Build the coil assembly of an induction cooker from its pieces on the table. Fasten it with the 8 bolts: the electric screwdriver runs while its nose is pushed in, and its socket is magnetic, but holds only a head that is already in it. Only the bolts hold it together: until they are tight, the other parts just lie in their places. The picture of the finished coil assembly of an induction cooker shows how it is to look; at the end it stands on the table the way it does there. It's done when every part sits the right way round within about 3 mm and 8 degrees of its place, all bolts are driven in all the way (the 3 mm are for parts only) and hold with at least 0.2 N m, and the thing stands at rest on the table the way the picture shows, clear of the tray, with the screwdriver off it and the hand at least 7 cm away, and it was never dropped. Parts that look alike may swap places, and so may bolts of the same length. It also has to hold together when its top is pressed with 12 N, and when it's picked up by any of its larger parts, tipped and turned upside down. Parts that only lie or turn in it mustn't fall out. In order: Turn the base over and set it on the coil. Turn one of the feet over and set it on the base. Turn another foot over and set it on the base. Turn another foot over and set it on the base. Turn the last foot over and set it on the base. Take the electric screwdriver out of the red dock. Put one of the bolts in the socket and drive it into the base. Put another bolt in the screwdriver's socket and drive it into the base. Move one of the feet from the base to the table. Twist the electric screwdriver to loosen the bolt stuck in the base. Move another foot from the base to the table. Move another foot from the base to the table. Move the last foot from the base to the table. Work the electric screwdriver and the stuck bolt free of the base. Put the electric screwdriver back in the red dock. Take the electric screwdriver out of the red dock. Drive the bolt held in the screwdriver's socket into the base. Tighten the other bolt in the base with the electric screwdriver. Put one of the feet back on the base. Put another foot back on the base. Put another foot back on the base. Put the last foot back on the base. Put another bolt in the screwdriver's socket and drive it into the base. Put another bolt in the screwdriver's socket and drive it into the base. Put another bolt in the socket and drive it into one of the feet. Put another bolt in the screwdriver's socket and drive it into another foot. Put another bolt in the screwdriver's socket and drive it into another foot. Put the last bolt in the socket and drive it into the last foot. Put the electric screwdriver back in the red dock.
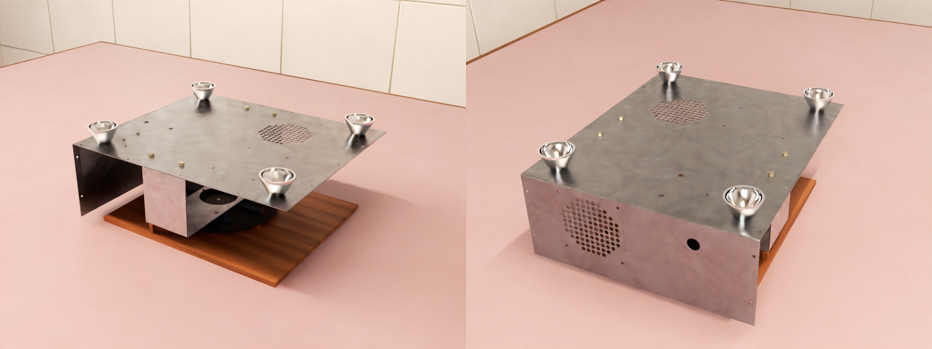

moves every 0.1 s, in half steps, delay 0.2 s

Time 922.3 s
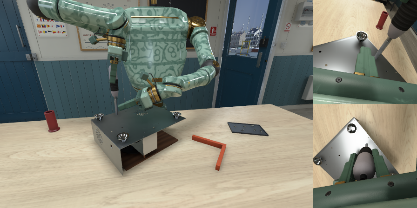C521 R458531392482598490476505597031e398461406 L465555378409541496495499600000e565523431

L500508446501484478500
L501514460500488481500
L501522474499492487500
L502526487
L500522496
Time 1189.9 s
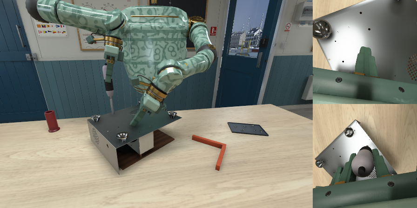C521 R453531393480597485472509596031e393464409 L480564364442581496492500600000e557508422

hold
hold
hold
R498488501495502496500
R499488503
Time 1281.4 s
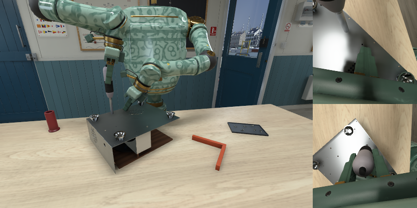C521 R454531391475597498473495596031e399463406 L465564401443581516529501596000e560515426

hold
hold
hold
hold
hold
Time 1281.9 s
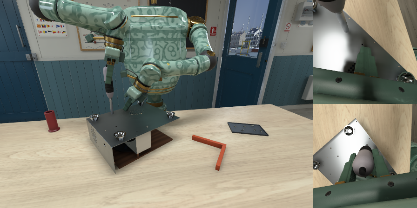C521 R454531391475597498473495596031e399463406 L465564400443581516529501596000e560515426

hold
hold
hold
hold
hold
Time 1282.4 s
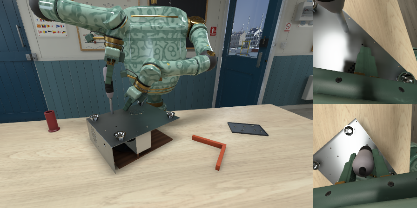C521 R454531390474597499473494596031e399463405 L465564400443580516529501596000e560515426

hold
hold
hold
hold
hold
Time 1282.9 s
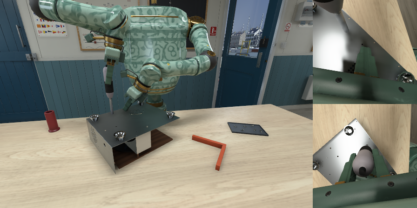C521 R454531390474597500473493596031e399463405 L465564400443580516529501596000e560515426

hold
hold
hold
R500516488
hold
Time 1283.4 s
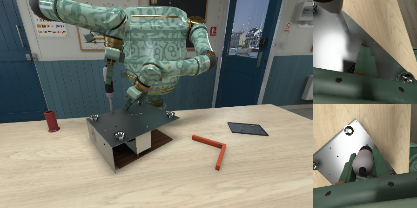C521 R454531390474597500473493596031e399463405 L465564400443580516529501596000e560515426

hold
hold
hold
hold
R499516487504500500500
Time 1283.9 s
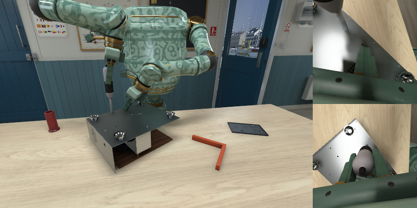C521 R454531390474597500473493596031e399463405 L465564400443580516529501596000e560515426

R498516485
R498516485
R500516484504498500500
R499516482
hold
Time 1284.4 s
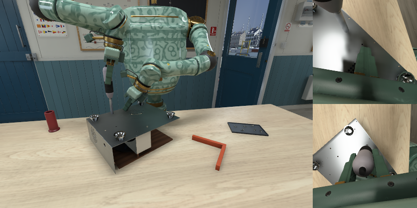C521 R454531390474597501473492596031e399463405 L465564400443580516529501596000e560515426

hold
hold
hold
hold
hold
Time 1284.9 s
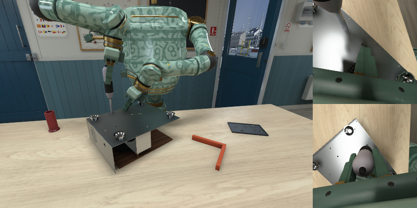C521 R454531390475597501473492596031e399463405 L465564400443580516529501596000e560515426

hold
hold
hold
hold
hold
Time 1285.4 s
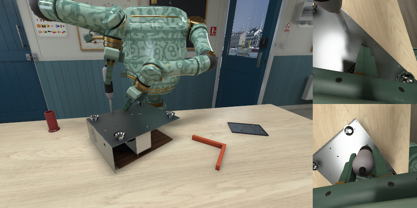C521 R454531389475597501473492596031e399463405 L465564400443580516529501596000e560515426

hold
R501516483505498501500
R500518481508500502500
R500518481
R500520481508498502500
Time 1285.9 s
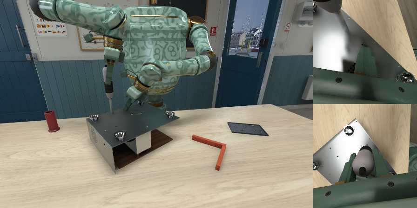C521 R454531389474597501473492596031e399463405 L465564400443580516529501596000e560515426

R501520478511498503500
R501520478511498503500
hold
L499524503
hold
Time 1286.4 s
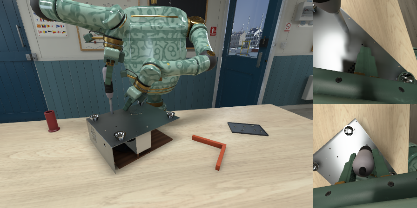C521 R454531389474597502473491596031e400463405 L465564400443581516529501596000e560515426

L499524503503502498500
hold
hold
hold
hold
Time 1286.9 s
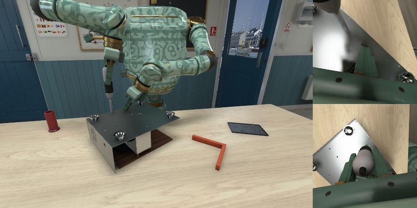C521 R454531389474597503473490596031e400463405 L465564400443580516529502596000e560515426

hold
hold
R503518477511498503500
R502518476
R502518476
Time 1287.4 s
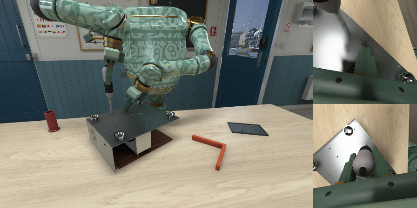C521 R454531389474596503474489596032e400463405 L465564400443580516529502596000e560515426

R503518475
R502518473511498503500
hold
hold
hold
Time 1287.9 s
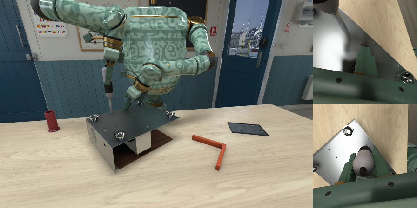C521 R454531389473596504474488596032e401463405 L465564401443580516529502596000e560515426

hold
hold
hold
hold
hold
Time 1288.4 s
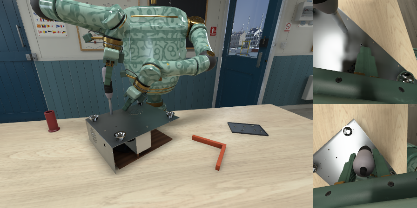C521 R454531389473596505474488596032e401463404 L465564401442580516529502596000e559515426

hold
hold
hold
hold
hold
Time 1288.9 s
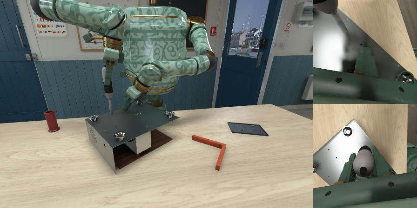C521 R454531389473596505474488596032e401463404 L465564401442580516529502596000e559515426

hold
hold
hold
hold
hold
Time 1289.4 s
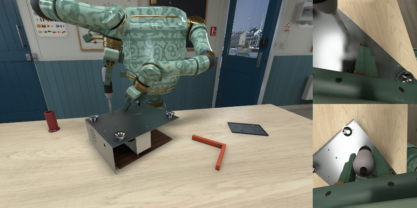C521 R454531389473596505474488596032e401463404 L464564401442580516529502596000e559515426

hold
hold
hold
hold
hold
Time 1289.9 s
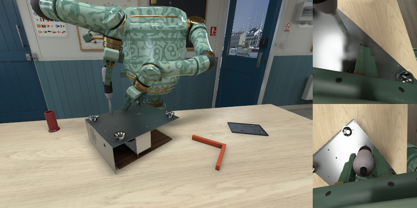C521 R454531389472596505474488596033e401463404 L464564401442580516529502596000e559515426

hold
hold
hold
hold
hold
